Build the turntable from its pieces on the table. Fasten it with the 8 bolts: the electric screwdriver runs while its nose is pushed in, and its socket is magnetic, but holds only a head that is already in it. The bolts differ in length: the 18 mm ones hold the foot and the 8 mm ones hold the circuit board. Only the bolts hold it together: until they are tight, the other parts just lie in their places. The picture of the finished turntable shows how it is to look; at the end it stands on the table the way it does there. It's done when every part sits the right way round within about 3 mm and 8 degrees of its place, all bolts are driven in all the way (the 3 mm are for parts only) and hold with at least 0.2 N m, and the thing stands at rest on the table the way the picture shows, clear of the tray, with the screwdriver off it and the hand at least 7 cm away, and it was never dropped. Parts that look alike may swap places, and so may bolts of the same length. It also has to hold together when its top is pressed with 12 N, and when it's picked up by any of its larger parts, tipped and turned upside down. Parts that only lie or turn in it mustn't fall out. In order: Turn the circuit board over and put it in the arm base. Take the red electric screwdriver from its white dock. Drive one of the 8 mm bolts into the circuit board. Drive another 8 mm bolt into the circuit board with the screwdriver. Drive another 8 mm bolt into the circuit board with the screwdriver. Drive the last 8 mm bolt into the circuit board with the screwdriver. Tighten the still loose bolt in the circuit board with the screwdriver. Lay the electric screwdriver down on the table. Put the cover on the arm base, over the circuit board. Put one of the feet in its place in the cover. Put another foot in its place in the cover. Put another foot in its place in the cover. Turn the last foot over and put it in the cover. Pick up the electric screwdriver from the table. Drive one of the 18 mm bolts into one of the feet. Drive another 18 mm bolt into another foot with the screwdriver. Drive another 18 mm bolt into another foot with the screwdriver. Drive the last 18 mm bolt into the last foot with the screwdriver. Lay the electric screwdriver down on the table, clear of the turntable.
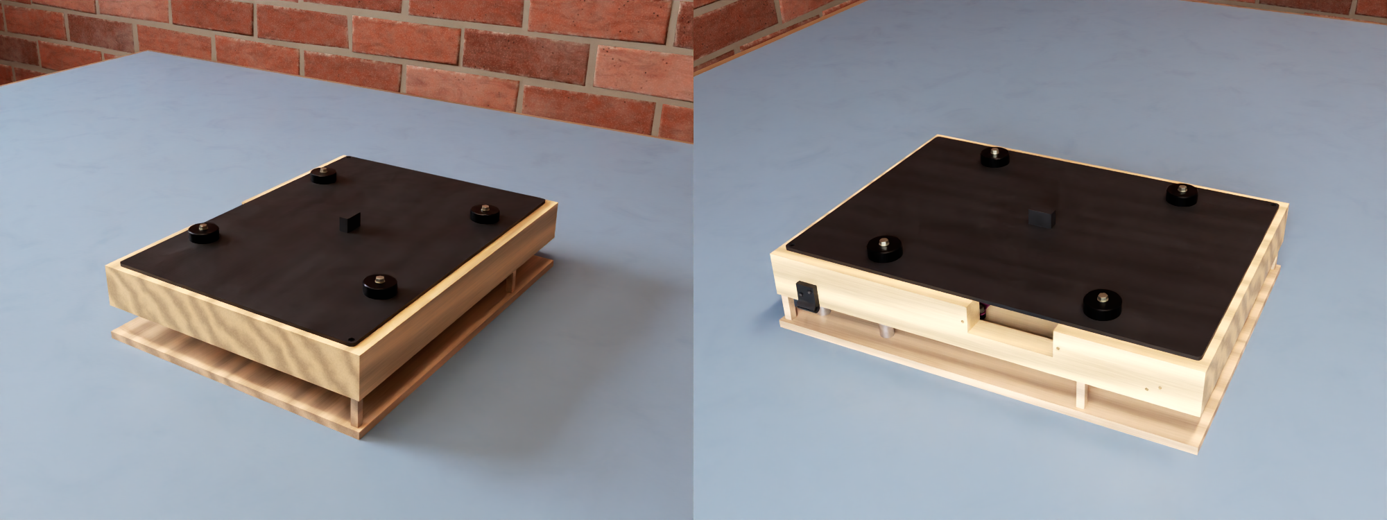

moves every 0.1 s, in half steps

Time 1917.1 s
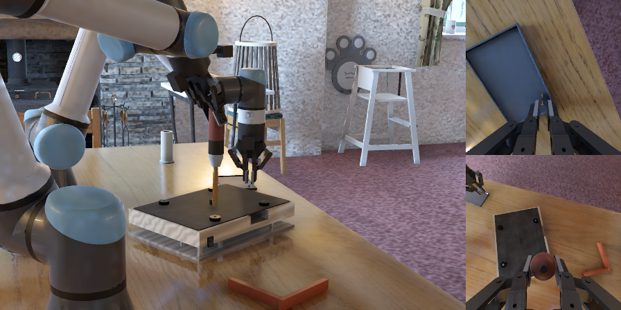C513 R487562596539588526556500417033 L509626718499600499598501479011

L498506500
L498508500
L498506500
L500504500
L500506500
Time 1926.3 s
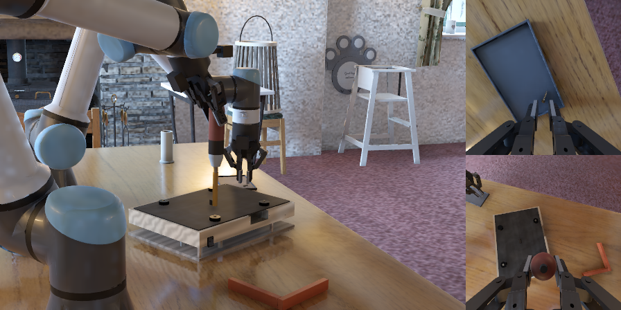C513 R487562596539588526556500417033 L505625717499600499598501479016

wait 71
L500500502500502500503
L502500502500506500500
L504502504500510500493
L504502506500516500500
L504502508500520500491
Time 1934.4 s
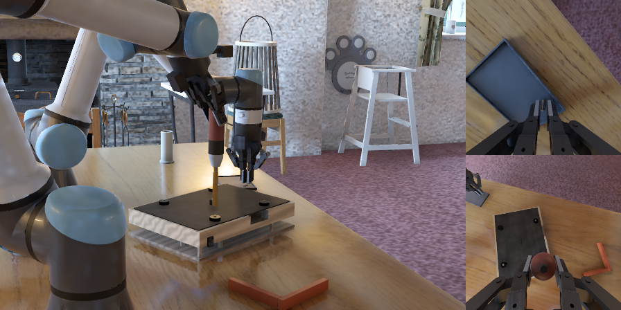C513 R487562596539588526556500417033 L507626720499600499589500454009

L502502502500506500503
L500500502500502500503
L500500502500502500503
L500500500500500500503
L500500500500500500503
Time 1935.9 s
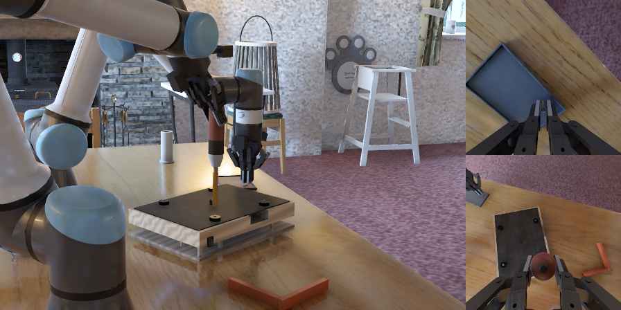C513 R487562596539588526556500417033 L507626721499600499586500450008

L500508500
L500510500
L500508500
L500508500
L500500500
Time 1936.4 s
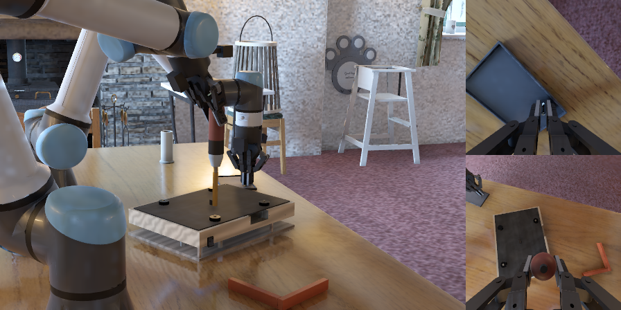C513 R487562596539588526556500417033 L507628721499600499586500450008

L500498500
hold
hold
hold
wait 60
L500498500
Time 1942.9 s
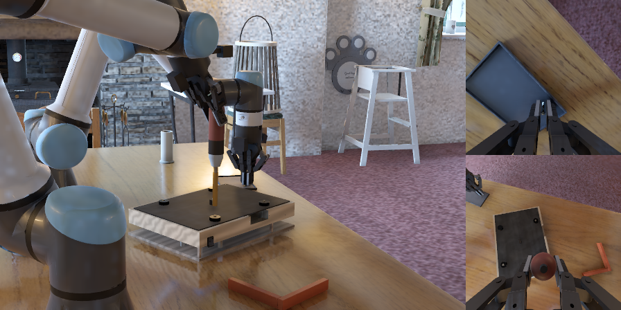C513 R487562596539588526556500417033 L507628721499600499586500450008

L500486500
L500472502
L498460510
L496454522
L493452540
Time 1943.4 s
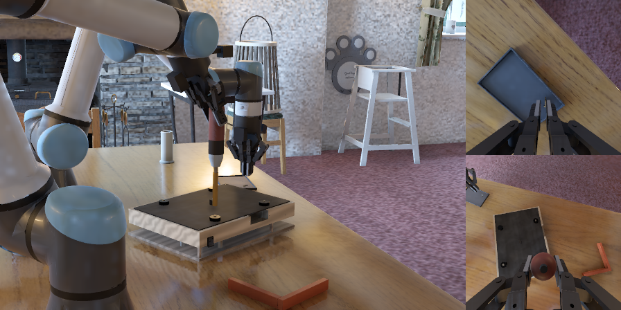C513 R487562596539588526556500417033 L507620723500600499586500450008

L493456554500500500505
L493460556
L493466550500500502497
L493474538
L496482524
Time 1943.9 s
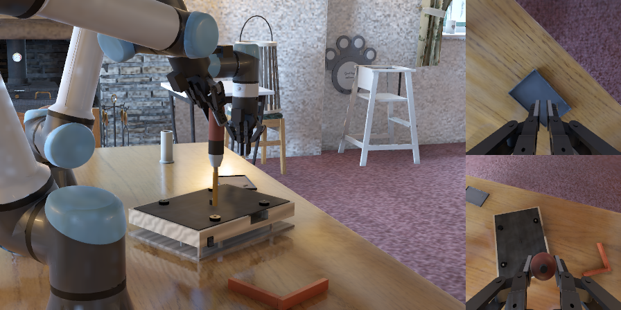C513 R487562596539588526556500417033 L505609737499600499586500450009

L498492510
hold
hold
hold
hold
L500500500
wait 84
L500492500
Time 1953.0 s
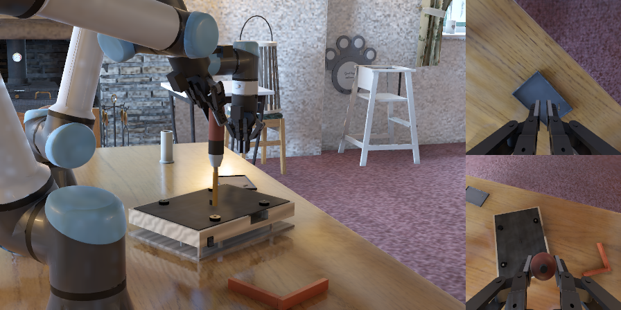C513 R487562596539588526556500417033 L505608738499600499586500450009

L500482500
L502478488
L503484470
L503504452500502500500
L503530440500504500500
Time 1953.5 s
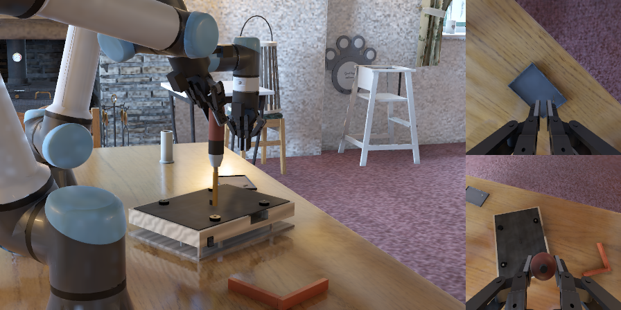C513 R487562596539588526556500417033 L505605732499600499586500449009

L503550436
L503560442500502500500
L503560458
L500558474
L498546490
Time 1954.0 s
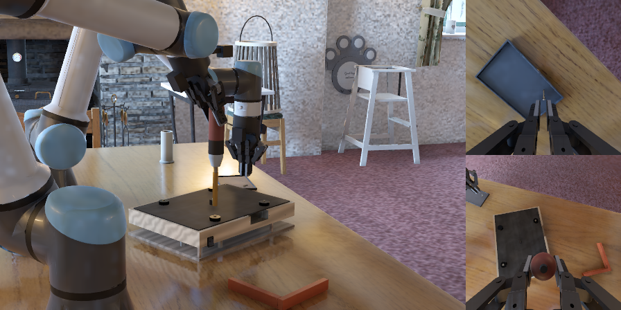C513 R487562596539588526556499417033 L506622719498600499585501448009

L498534496
L500520498
L500508500
hold
hold
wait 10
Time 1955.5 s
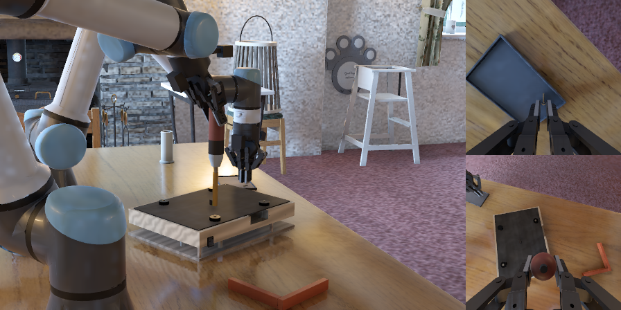C513 R487562596539588526556500417033 L506625718499600499585501448009

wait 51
L500502500
L500506498
L500508498
L500508500
L500510500
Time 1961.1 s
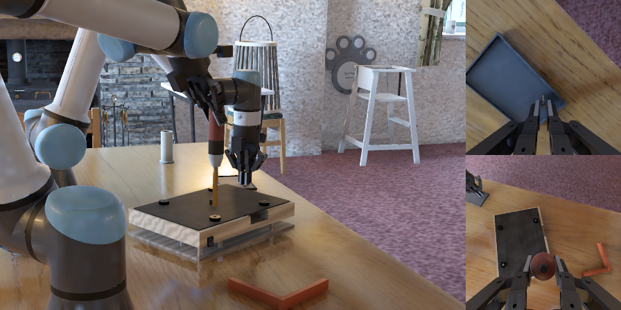C513 R487562596539588526556500417033 L506627718499600499585501448009

L500510500
L500508500
L500508500
L500508500
L500500500
hold
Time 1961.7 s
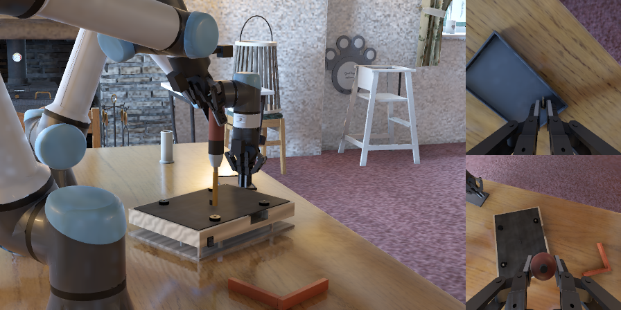C513 R487562596539588526556500417033 L506629718499600499585501448009

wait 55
L500500500500500500491
hold
hold
hold
hold
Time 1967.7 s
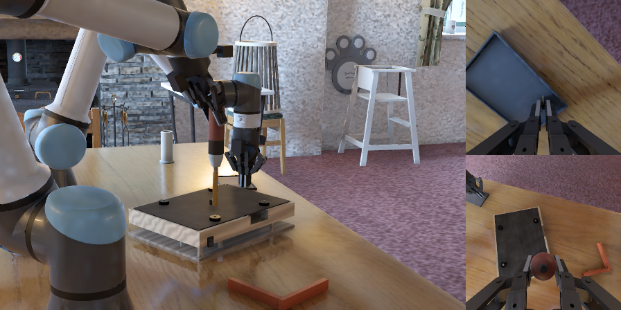C513 R487562596539588526556500417033 L506629718499600499585501448006

hold
L500496500
L500488500
L498488500
L494496500
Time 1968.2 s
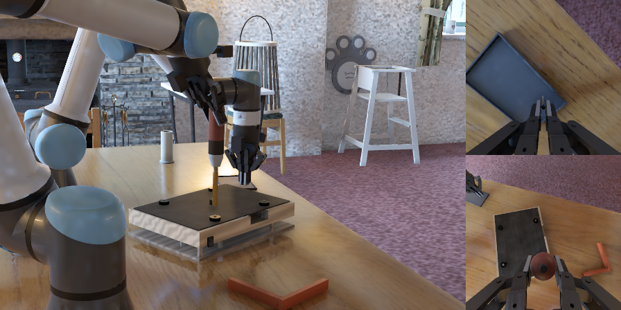C513 R487562596539588526556500417033 L505627718499600499585501447006

L492504500
L496510500
L500510500
hold
hold
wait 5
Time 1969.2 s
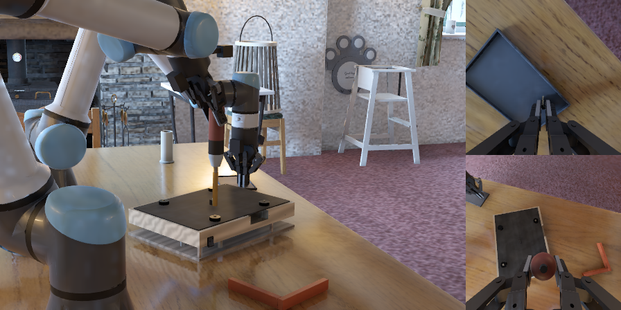C513 R487562596539588526556500417033 L505628718499600499585501448006

L500500500500500500514
L500500500500500500506
hold
hold
hold
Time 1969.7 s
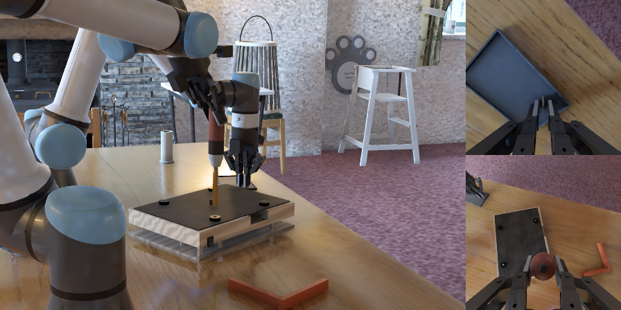C513 R487562596539588526556500417033 L505628718499600499585501448012

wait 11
L500498500
L500490502
L502482504500500500496
L508484510
L512492514
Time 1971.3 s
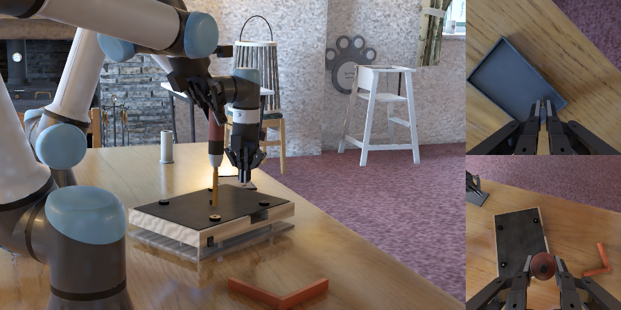C513 R487562596539588526556500417033 L506625720499600499585500447006

L506500512
hold
hold
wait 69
L502502500
L502506500
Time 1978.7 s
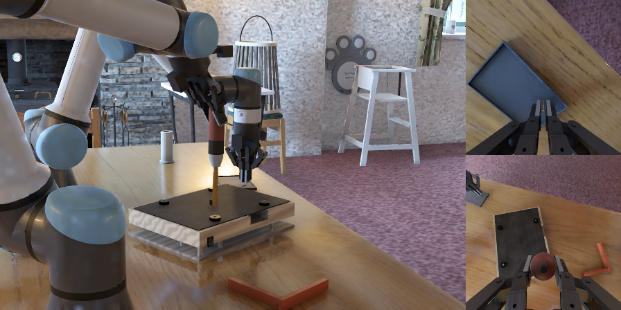C513 R487562596539588526556500417033 L506626721499600499585501448006

L500508500
L500510500
L500508500
L500508500
L500508500
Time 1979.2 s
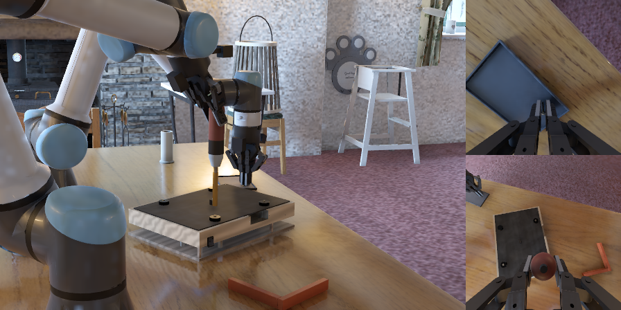C513 R487562596539588526556500417033 L506628721499600499585501448006

L500508500
L500500500
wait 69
L500502500
hold
L500504500
L500504500500500500495
hold
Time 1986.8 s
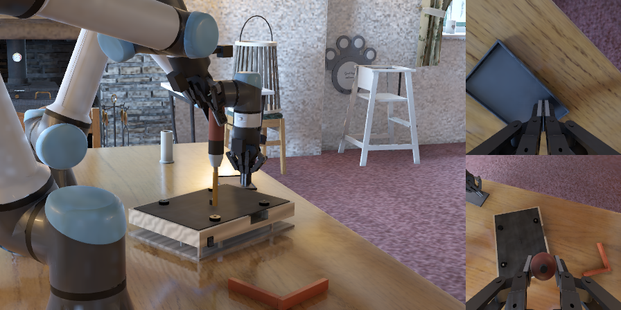C513 R487562596539588526556500417033 L506629721499600499585500448002

hold
hold
R500496500 L498500500
R500486502 L498488500
R502478510 L500474500498500500500
R505478530 L500460494492498502500
